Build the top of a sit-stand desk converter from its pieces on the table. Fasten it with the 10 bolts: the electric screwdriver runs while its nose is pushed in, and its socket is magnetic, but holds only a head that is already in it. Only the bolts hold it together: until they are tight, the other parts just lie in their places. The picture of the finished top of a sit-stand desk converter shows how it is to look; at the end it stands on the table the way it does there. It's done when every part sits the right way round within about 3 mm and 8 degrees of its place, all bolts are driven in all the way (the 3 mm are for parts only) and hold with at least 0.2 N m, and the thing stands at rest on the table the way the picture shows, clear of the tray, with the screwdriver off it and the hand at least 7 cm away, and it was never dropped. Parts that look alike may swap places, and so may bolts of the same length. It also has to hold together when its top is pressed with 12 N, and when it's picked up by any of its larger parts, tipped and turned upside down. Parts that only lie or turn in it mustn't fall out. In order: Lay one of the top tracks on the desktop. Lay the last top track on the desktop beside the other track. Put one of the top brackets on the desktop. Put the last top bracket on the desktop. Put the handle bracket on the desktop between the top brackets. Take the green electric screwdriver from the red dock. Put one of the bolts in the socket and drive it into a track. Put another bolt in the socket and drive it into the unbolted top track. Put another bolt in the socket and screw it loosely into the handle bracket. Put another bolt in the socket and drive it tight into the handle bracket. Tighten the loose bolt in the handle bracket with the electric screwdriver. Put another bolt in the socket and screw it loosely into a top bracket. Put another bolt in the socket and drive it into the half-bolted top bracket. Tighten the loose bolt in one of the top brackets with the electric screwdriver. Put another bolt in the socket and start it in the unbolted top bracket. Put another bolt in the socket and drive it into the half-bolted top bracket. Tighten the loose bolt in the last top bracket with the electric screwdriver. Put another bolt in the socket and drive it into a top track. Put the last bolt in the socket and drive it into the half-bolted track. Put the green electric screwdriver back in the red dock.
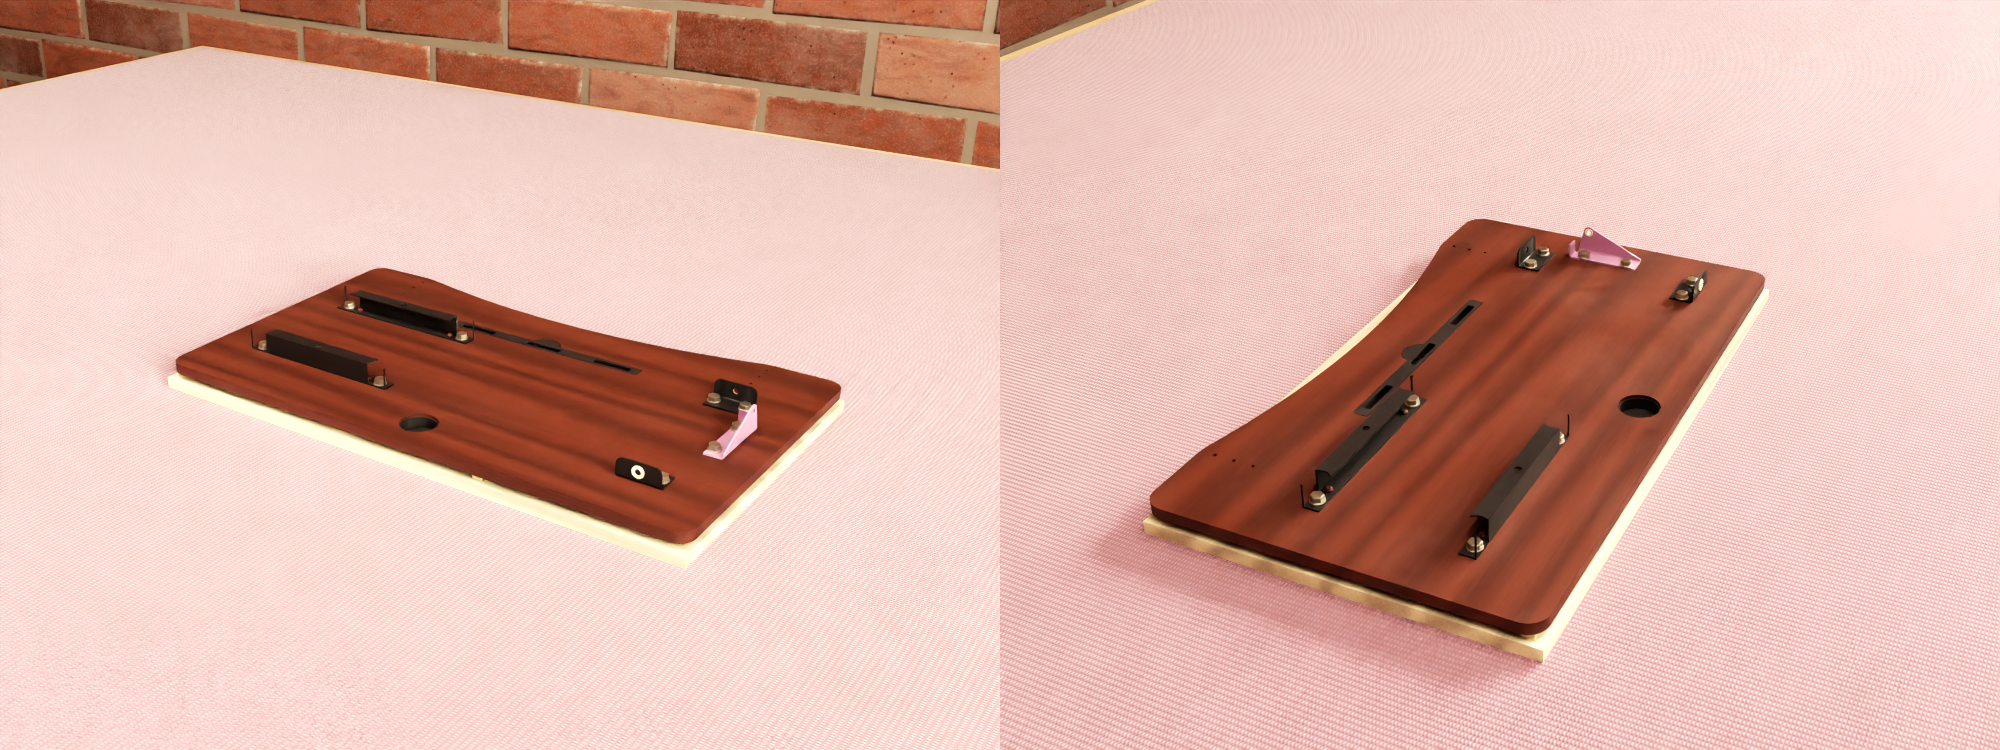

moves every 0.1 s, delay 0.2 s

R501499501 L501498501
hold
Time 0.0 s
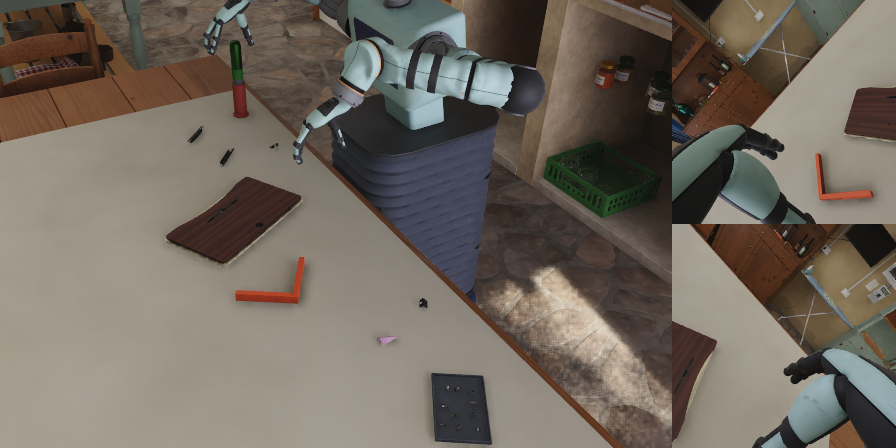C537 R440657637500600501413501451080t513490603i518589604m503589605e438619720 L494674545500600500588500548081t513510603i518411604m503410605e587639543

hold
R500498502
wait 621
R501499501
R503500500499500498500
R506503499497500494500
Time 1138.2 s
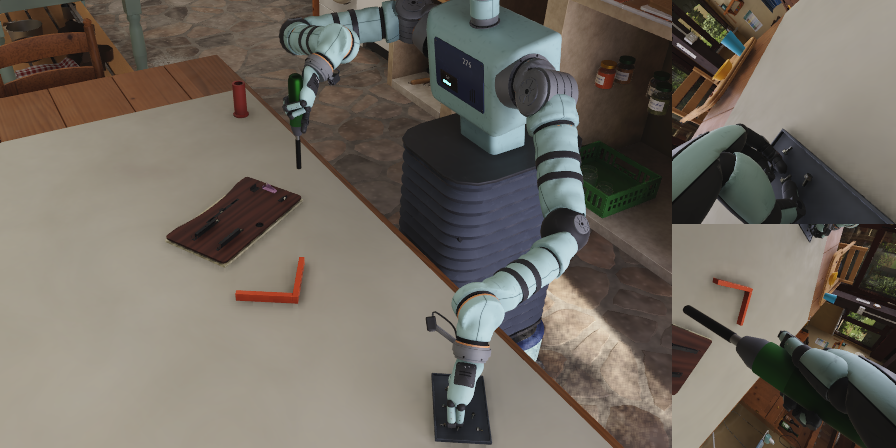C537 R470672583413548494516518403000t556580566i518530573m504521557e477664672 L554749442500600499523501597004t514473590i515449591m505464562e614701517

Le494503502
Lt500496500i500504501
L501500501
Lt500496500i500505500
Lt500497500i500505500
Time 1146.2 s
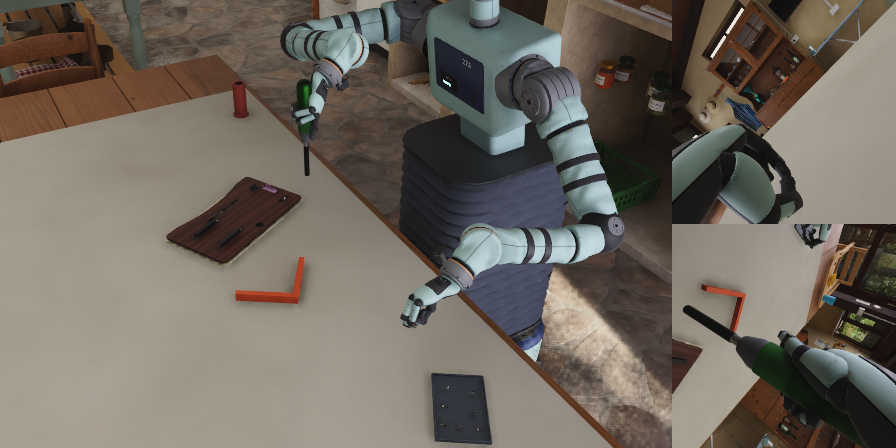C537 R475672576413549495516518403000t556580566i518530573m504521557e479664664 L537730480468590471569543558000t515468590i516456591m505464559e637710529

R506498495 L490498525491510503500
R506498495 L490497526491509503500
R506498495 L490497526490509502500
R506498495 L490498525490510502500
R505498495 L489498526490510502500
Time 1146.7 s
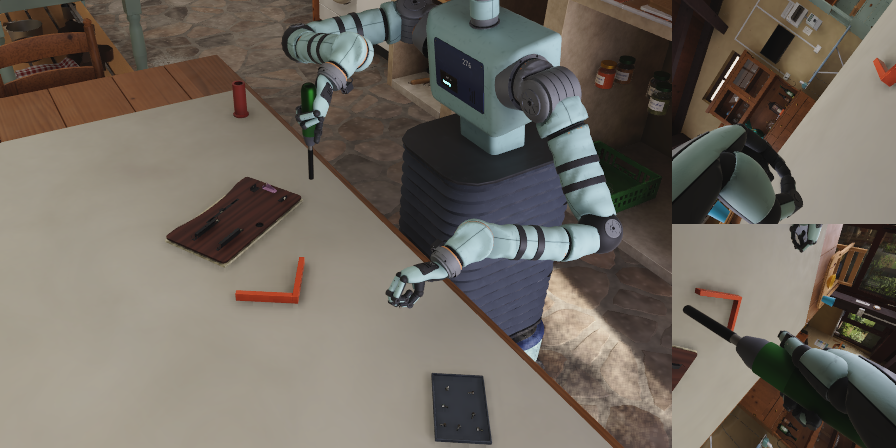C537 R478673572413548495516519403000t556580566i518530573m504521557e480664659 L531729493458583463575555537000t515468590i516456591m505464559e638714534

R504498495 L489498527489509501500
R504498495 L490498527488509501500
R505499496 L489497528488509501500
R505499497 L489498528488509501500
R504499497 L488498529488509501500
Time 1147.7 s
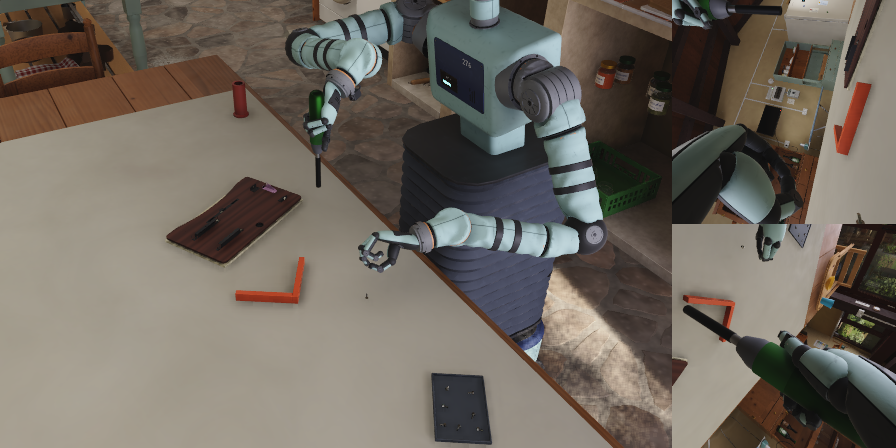C537 R482673566413548495516519403000t556580566i518530573m504521557e482664652 L517728522440560447577561482000t515468590i516456591m505464559e634722542

R503498499 L487497531485508500500
R502498499 L487497531484507499500e486502499
R502498499 L487497531484507499500
R503498499 L487497531484507499500
L487497532484506499500
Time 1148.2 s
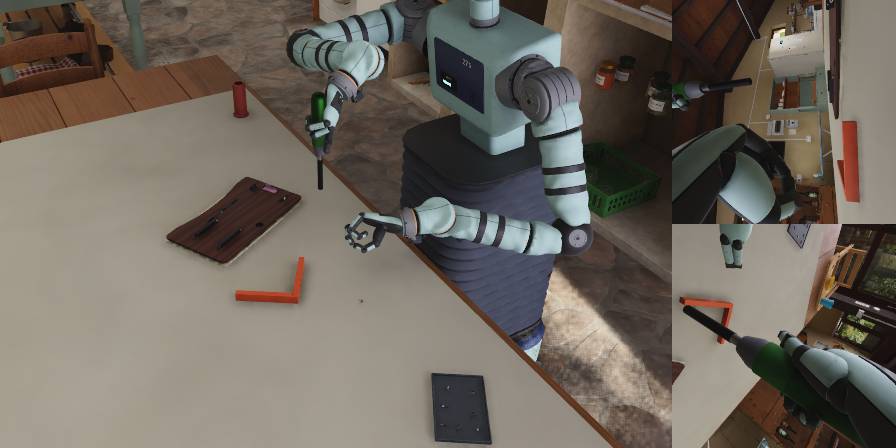C537 R483674564413548495516518403000t556580566i518530573m504521557e483663651 L509728538433544441573551455000t515468590i516456591m505464559e628725545

R502498500 L486496532484505499500
R502498500 L486495532483504499500
R501498500 L486495531483504499500
R501498500 L486495530484504498500
L486495527485503498500
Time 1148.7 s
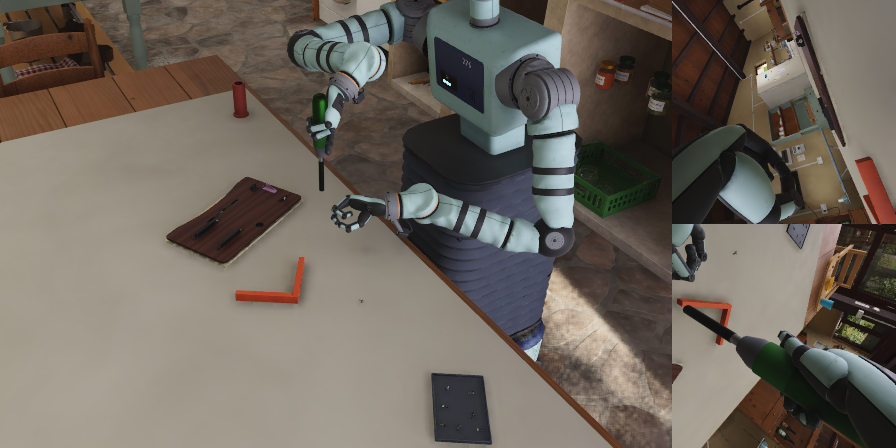C537 R483674563413548494516518403000t556580566i518530573m504521557e484663649 L501726555427526436569532435000t515468590i516456591m505464559e618727547

R502498501 L486494522487502499500
L487494517489502499500e477497496
L489493512492502499500
L491494507494501499500
L493494503496501499500
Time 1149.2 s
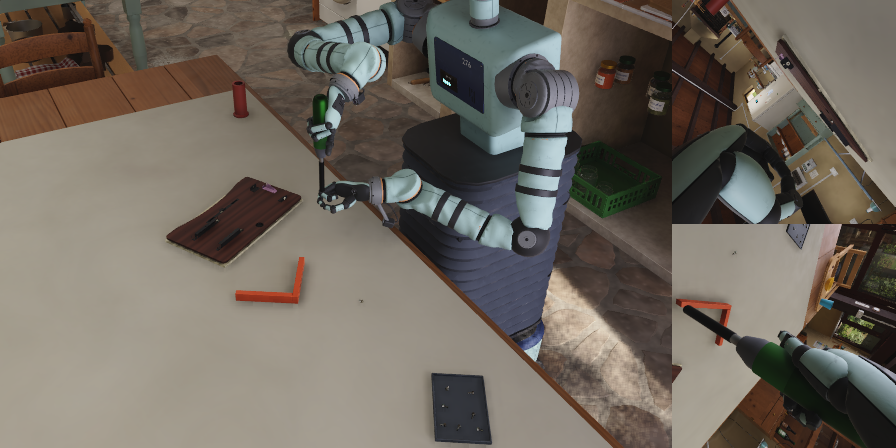C537 R484674562413548494516518403000t556580566i518530573m504521557e484664649 L493723568425510435566511426000t515468590i516456591m505464559e606727547

L496495501
L498497500
hold
L500498500
hold
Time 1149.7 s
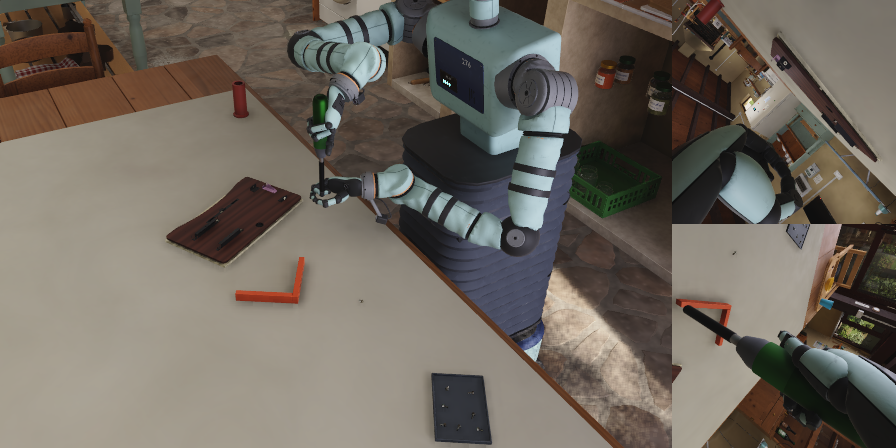C537 R484674562413548494516518403000t556580566i518530573m504521557e484664649 L489721569424507435565505424000t515468590i516456591m505464559e601726546

L501498501
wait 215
Lt500495498i501504498
Lt501489494i502509494m500500499
R501497502 Lt502484490i503514490m500500498
R500497503 Lt502484490i503514490m500500497
R499497505
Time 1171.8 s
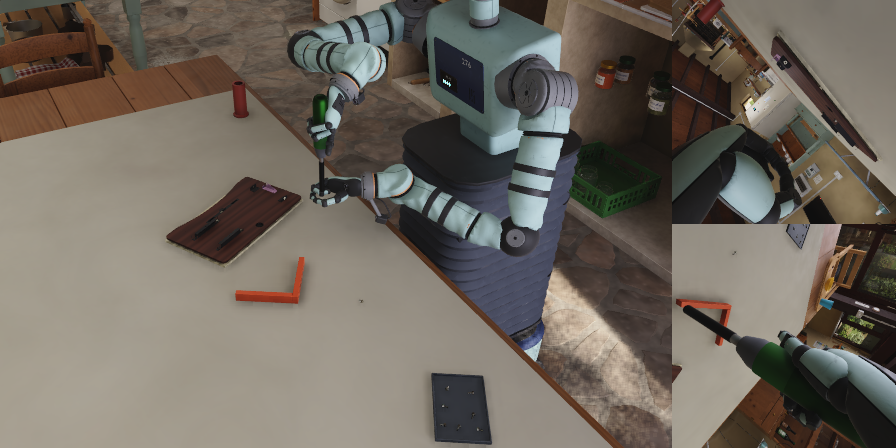C537 R484674562413548494516518403000t556580566i518530573m504521557e484664649 L489721569424508435565505424000t515466589i516458590m505464559e601726546

R498496506 Li503515489m500500497
R497496508 Lt503484489
R496495510 Lm500500498
R494495512 L501498500501500500500t502485490i503513490
R493495514 L502498498503500500500t501494495i501504496m500500503
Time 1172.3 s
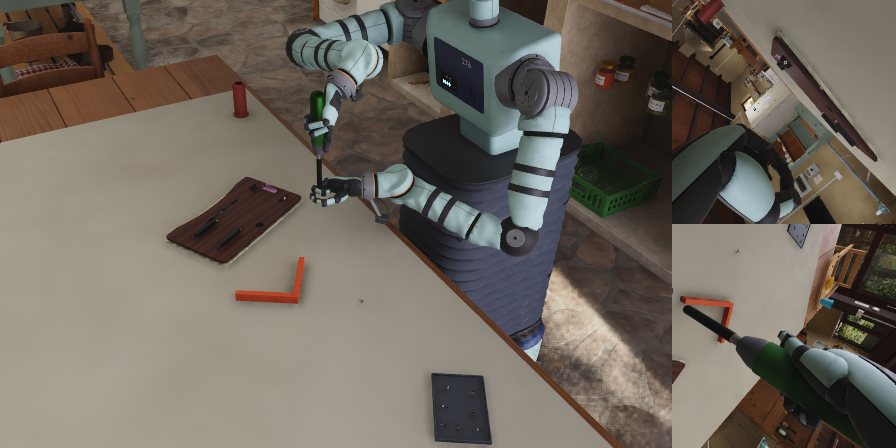C537 R482673565413548494517518403000t556580566i518530573m504521557e483664651 L489721569424508435565505424000t515465590i516458591m505464555e601726546

R492495516 L504499495506499500500t500504500i499494500m500500507
R492495517 L505500492509498500500t500508501i499490501m500500507
R491495518 L506500490513498500500m500499505
R490495518 L508501487516498499500t500505501i499495501m500500502
R489496518 L509501485517497499500m500500501
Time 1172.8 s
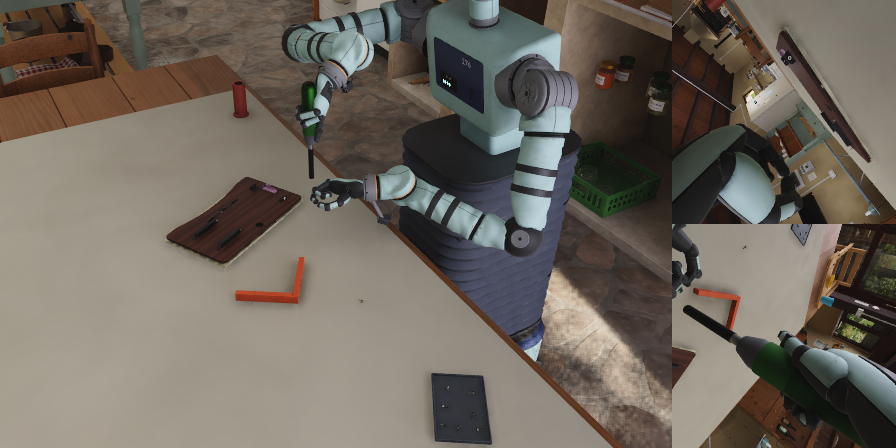C537 R477672573413548494517518403000t556580566i518530573m504521557e480663659 L490722566425515436566514426000t515470590i516451591m505464561e603726546

R490495518 L509500484518496499500
R491495517 L509501484518495499500
R493497515 L508501484517495499500
R494497512 L508501485517494498500
R495497510 L508500484517493498500
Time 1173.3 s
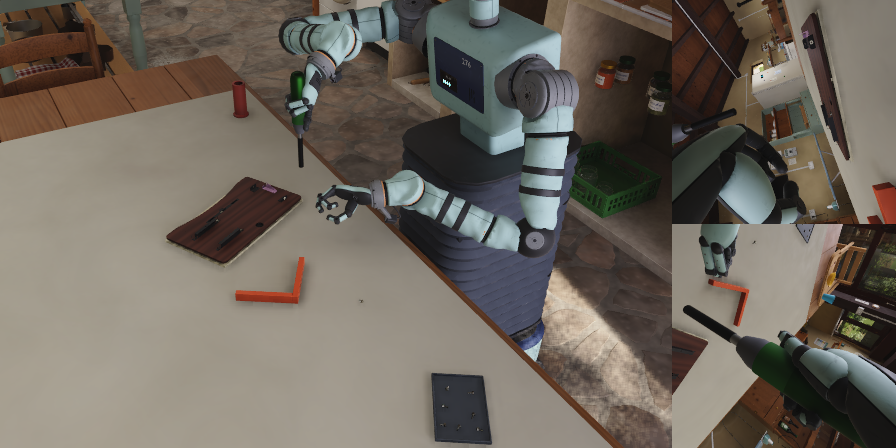C537 R471670583413549494517518403000t556580566i518530573m504521557e477663670 L495724558430538440571536440005t515473591i515448592m505464562e609727546

R496498508 L509500484517493498500
R497499505 L508500484516493498500
R499500503 L508501483516492498500
R500500501 L508502483516491497500
R501499499 L508501484515491497500
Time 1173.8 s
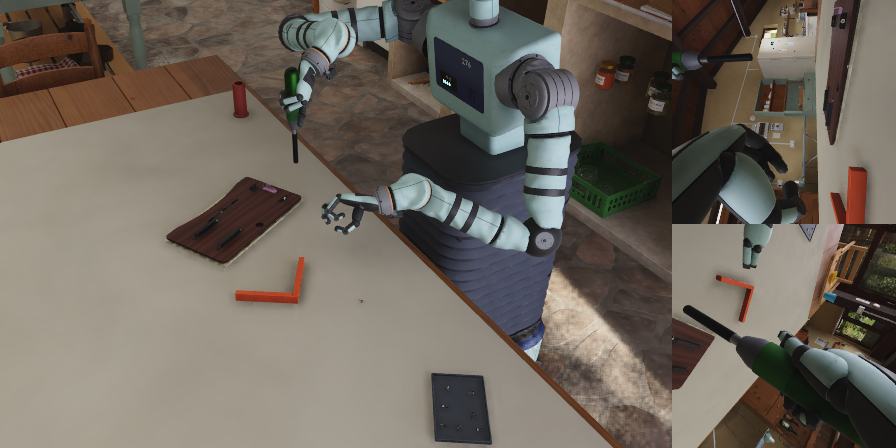C537 R468671587413549494517518403000t556580566i518530573m504521557e476663676 L499726549439560448579549463005t515473591i515448592m505464562e613728547

R502500497 L508500485515490497500
R503500496 L508501484515490497500e497502504
R504500497500499500500 L508501484514490496500
R504499497 L508501484514489495500
R503499497 L508501484514488495500
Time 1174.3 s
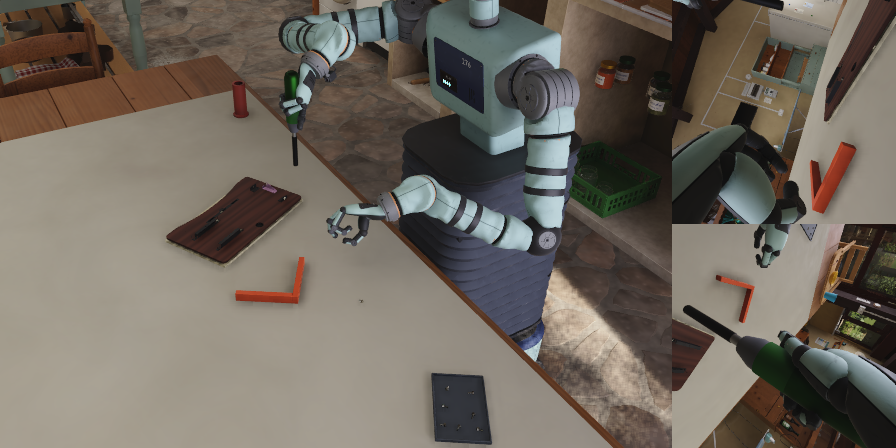C537 R468672585413549494517518403000t556580566i518530573m504521557e477664675 L504728540452577459586550493005t515473591i515448592m505464562e614729550

R502499498 L508501484513488495500
R502498499 L508501483512488495500
R503498500 L508501483512488495500
L508501484512488494500
L508501484512487493500
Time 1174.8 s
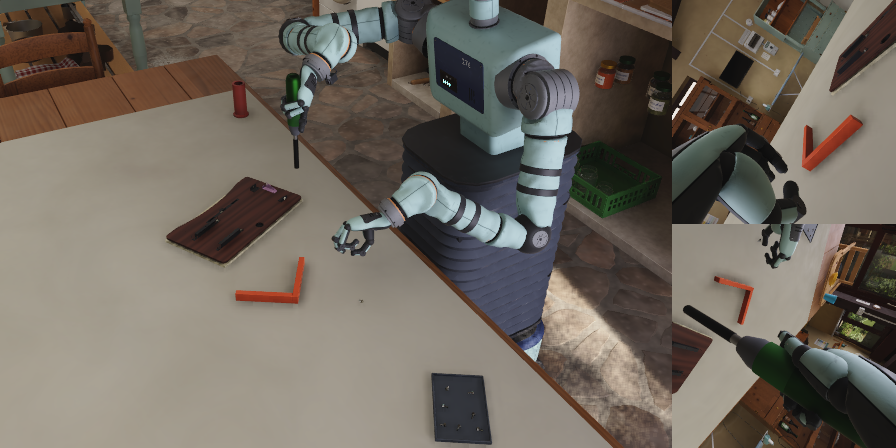C537 R469672583413548494517519403000t556580566i518530573m504521557e477665673 L508730531467590472588540525005t515473591i515448592m505464562e610731554

L507502484511487493500
L507503485510487492500
R501498500 L508503485509487491500e483495494
L508504485509487492500e487493489
L507506485508487492500
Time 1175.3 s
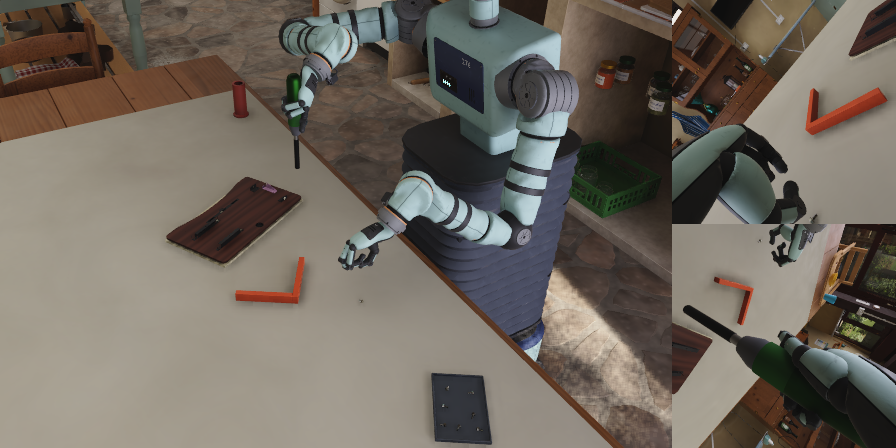C537 R469672583413548494517518403000t556580566i518530573m504521557e477665673 L513732522485598488583519552005t515473591i515448592m505464562e600731558

L506507488507489493500e487496496
L505509491505492495500
L503509494503495497500
L502507498
L502504500
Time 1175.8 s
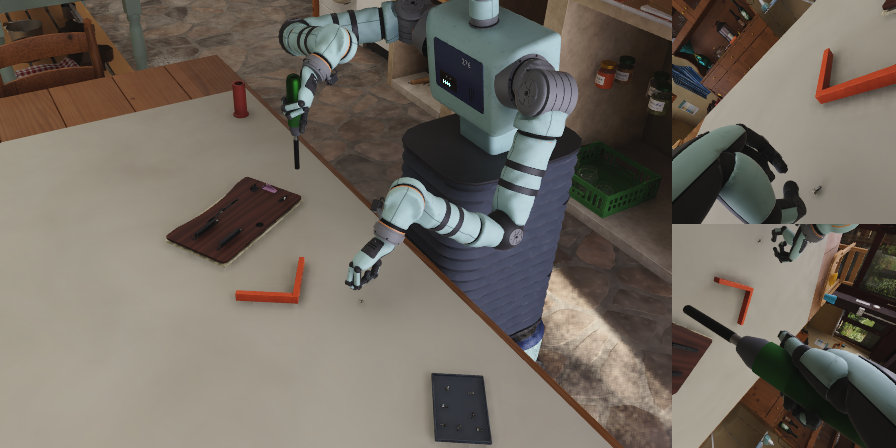C537 R469673583413548494517518403000t556580566i518530573m504521557e477665673 L516737515499600499572501569005t515473591i515448592m505464562e595729555

L501501500
hold
hold
hold
hold
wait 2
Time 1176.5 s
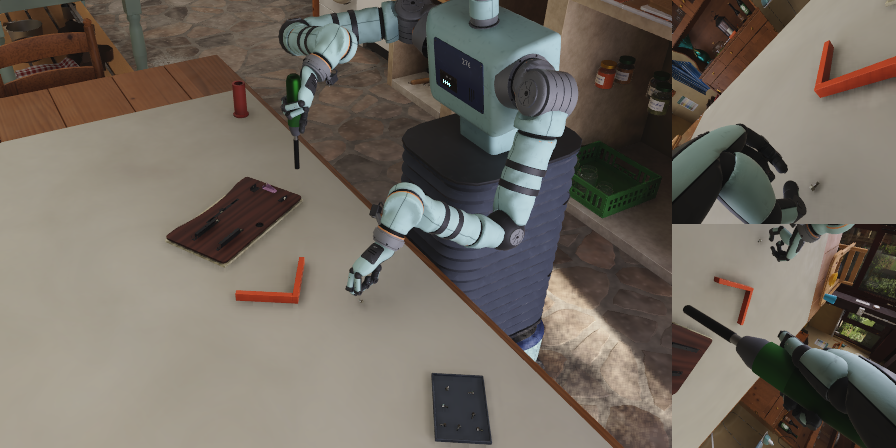C537 R469673583413548494517518403000t556580566i518530573m504521557e477665673 L516739515499600500572501570005t515473591i515448592m505464562e595729555

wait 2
L501500502500499500500
L500502502500498500500
L500506503500496500500
L499509504500494500500
L498511504500494500500e501500500
L499511503500495500500
L500510502500496500500e503499497
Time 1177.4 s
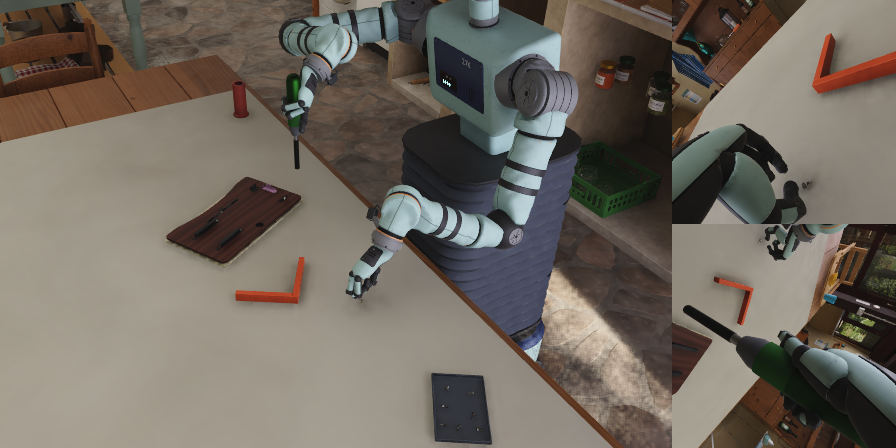C537 R469673583413548494517518403000t556580566i518530573m504521557e477665673 L516743516499600500567500574005t515473591i515448592m505464562e595729557

L500507501
L501504501
L501502501
hold
hold
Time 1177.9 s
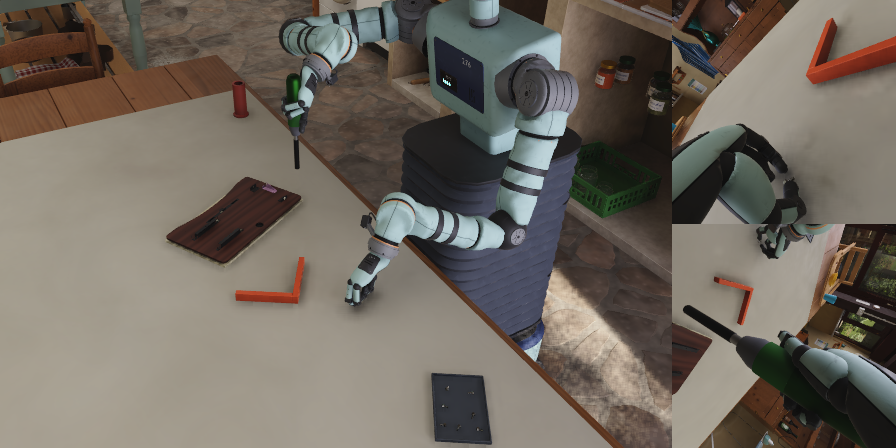C537 R469673583413548494517519403000t556580566i518530573m504521557e477665673 L515748516500600500563500578005t515473591i515448592m505464562e597729556

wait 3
L501499500
L501500500
L501500500
L501500501
L501500501
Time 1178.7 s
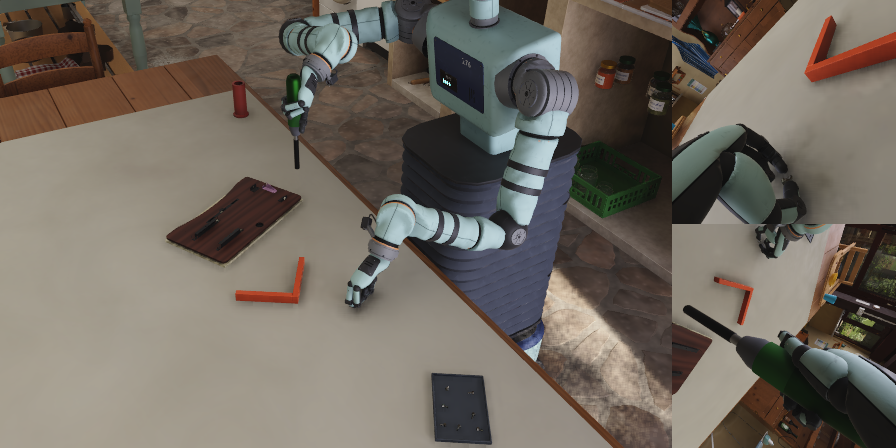C537 R469673583413548494517518403000t556580566i518530573m504521557e477665673 L515749516500600500563500578005t515473591i515448592m505464562e597729556

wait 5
Lt499500500
Lt500496500i500503501
Lt500495500i500504501
L501499501i500504500
Lt500497500i501505500
Lt500498500i501505500
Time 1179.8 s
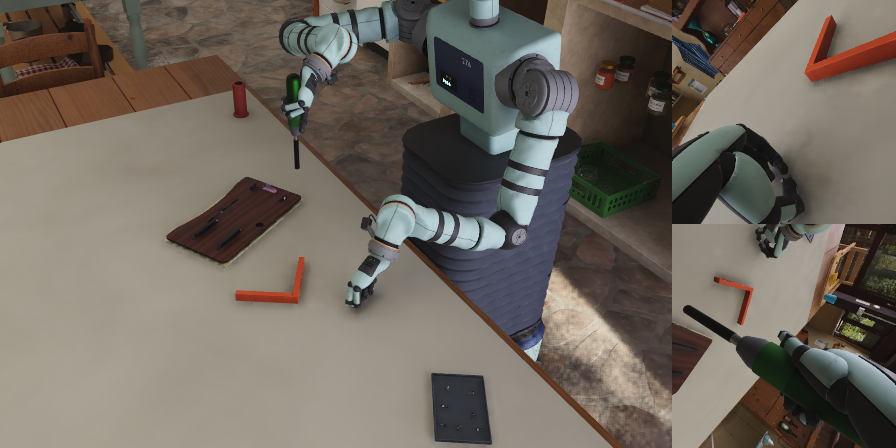C537 R469673583413548494517518403000t556580566i518530573m504521557e477665673 L515749516499600500563500578000t515470590i515451591m505464562e597729556

Lt500497500
Lt500497500i500504500
Lt500500499i499500500
Lt500500499i500501499m500500499
L501499500m500500498e488505523
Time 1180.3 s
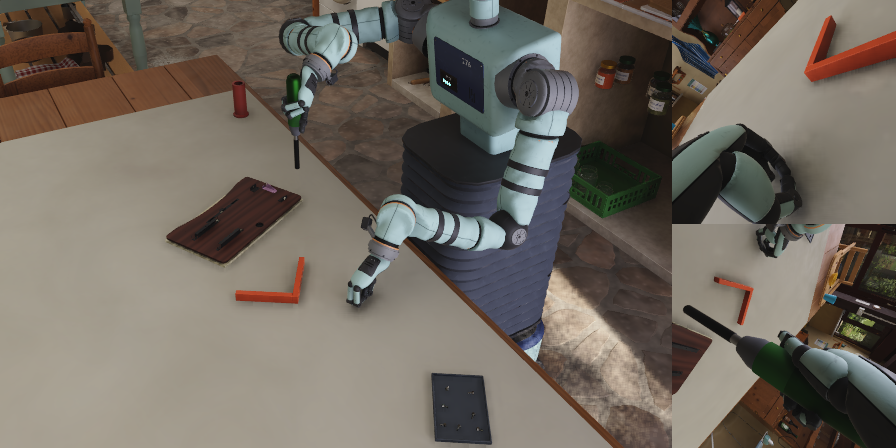C537 R469672583413548494517518403000t556580566i518530573m504521557e477665673 L515749516500600500563500578000t515467591i516456592m505464562e597729556

L501496500t500499500i500502500
L501493502i500501500m500500498e497500501
L501494501
hold
hold
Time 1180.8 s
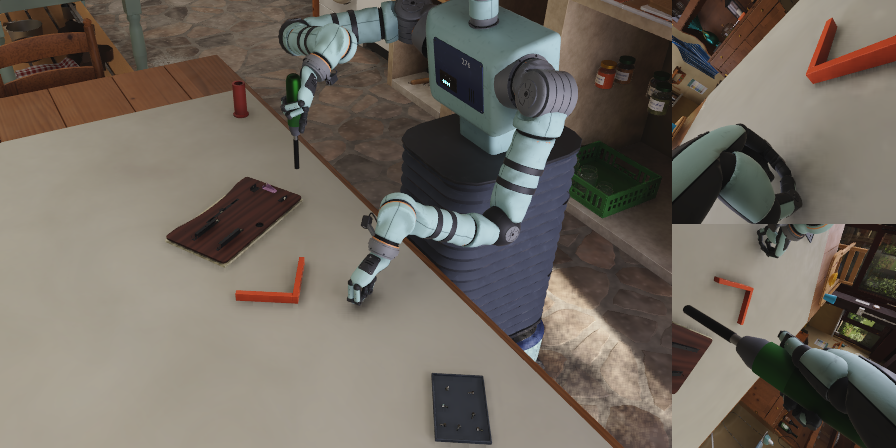C537 R469673583413548494517518403000t556580566i518530573m504521557e477665673 L515748516500600500563500578000t515467590i516456592m505464560e595731561

hold
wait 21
Li500502499
hold
hold
hold
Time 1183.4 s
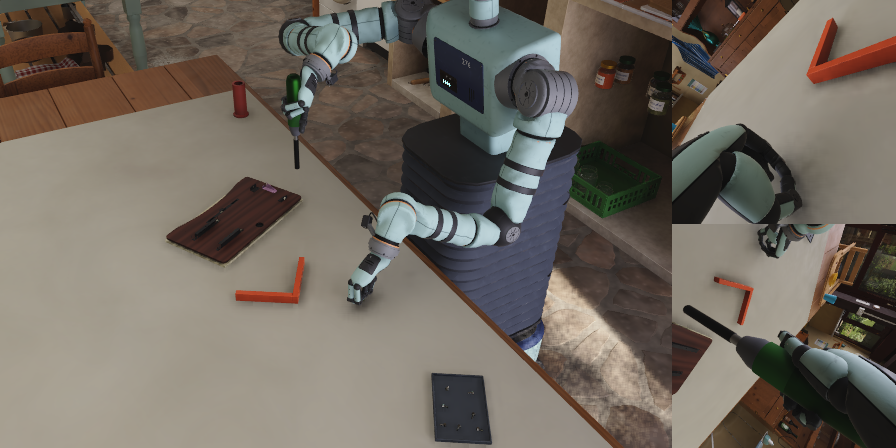C537 R469673583413548494517518403000t556580566i518530573m504521557e477665673 L515748516500600500563500578000t515467590i516456592m505464559e595730560

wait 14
L501497501e501499496
L501495501499500501500
L501492501499501501500e503498492
R502498500 L500490503499502501500
R503498499 L499488504498504503500e504498492
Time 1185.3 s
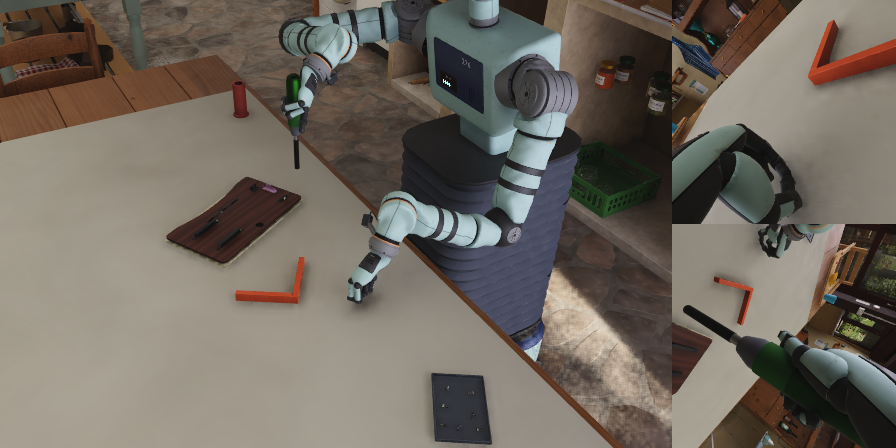C537 R469673583413548494517518403000t556580566i518530573m504521557e477665673 L515747516499600499563501577000t515467590i516456592m505464559e595730559

R503497499 L499486506496505504500
R503497499 L499485507495507504500
R503498499 L499485508495508505500
R503498498 L498487509495508505500e507501500
R503497498 L498489509494509505500
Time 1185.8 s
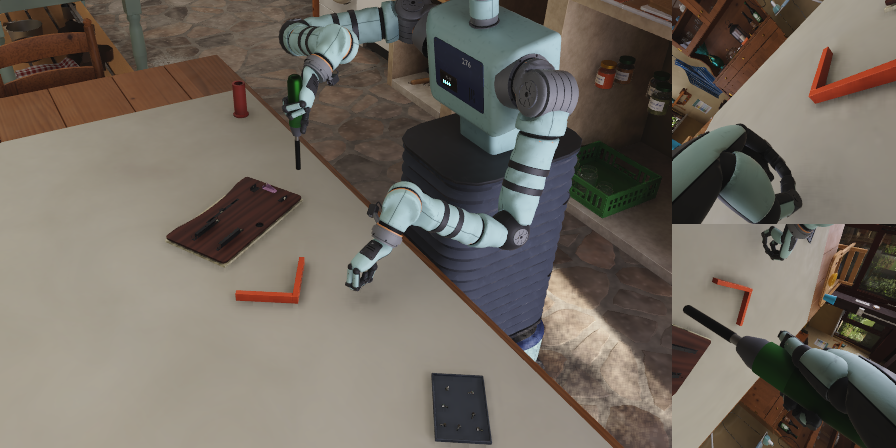C537 R470672582413548494517518403000t556580566i518530573m504521557e477665672 L514740519493600493570510570000t515467590i516456592m505464559e598730556

R503497498 L498489509494509505500
R504498497 L498490509494509505500
R505498496500500499500 L499491509494508505500
R505498495 L499491509494508505500
R505497495 L498492509494509504500
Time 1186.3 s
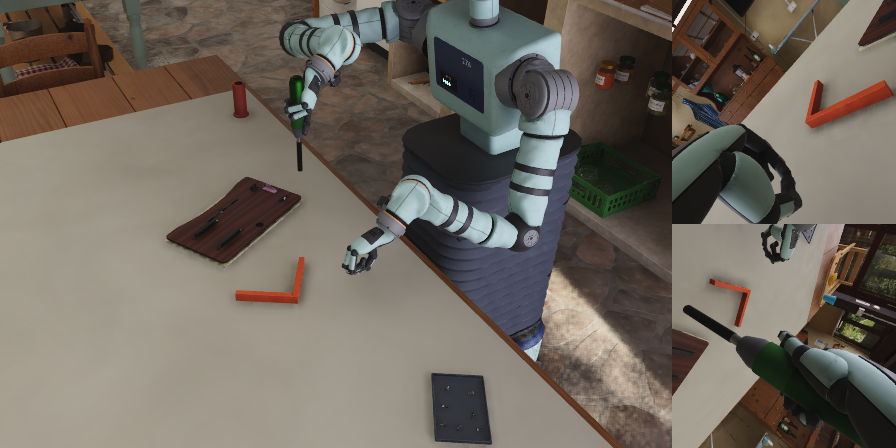C537 R471672580413548494517519403000t556580566i518530573m504521557e477664670 L512735523482597484579524556000t515467590i516456592m505464559e604730555

R505497496 L498493509493509504500
R505498495 L498493510493508504500
R505498495 L498494511493508504500
R505498495 L498495510493508504500
R506498494 L497496511493508504500
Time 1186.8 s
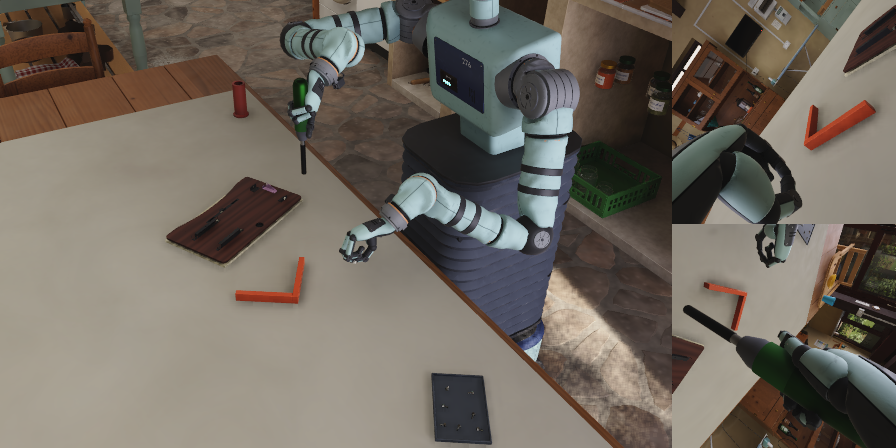C537 R473672577413549494517518403000t556580566i518530573m504521557e478664666 L510731528471592475584537539000t515467590i516456592m505464559e610729551

R506498494 L497496511492508503500
R506498494 L497497511492508503500
R506498494 L497498512492507503500
R506498494 L497498512492507503500
R505498495 L497497512492508503500
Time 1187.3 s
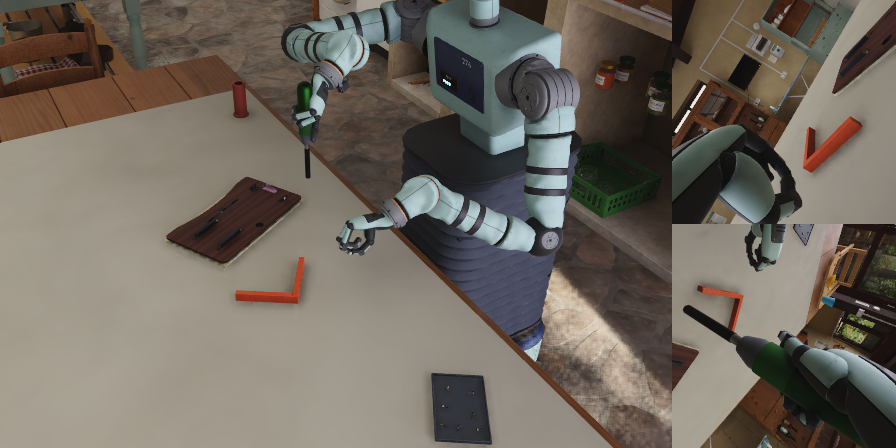C537 R476673573413549494517519403000t556580566i518530573m504521557e479664662 L508730533461586467586547520000t515467590i516456592m505464559e614728549

R505498494 L496497512491508503500
R506498494 L496498512491507503500i500501499
R506498494 L497498512491507503500
R505498495 L497498513491507502500
R505498495 L496498513490507502500
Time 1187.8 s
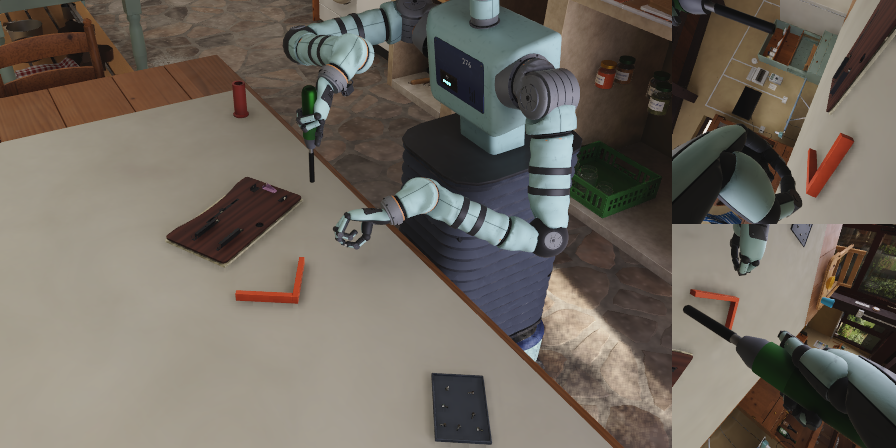C537 R478673569413549494517519403000t556580566i518530573m504521557e481664657 L506730540452577459585553500000t515467590i516456592m505464559e617727547

R505498495 L496497513489507502500
R505499496 L496497514489507502500
R504499497 L496498514489507502500
R503499497 L496498514489507502500
R503499497 L495498515488507502500
